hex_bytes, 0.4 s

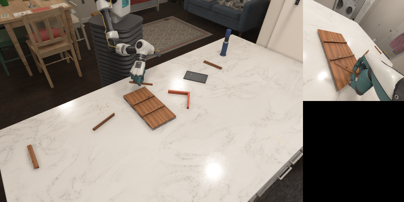R -73 766 995, -1 99 -13, -29 -12 -95, 0, tips 18 36 106, 19 55 108, 7 44 64, -10 43 57, -22 41 52. Base. Camera 832, -1 67 74, 100 1 0

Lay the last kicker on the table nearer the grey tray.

7FC8007FE800800800FFF800800800800800800800800800800800800800800800683B3B8C5
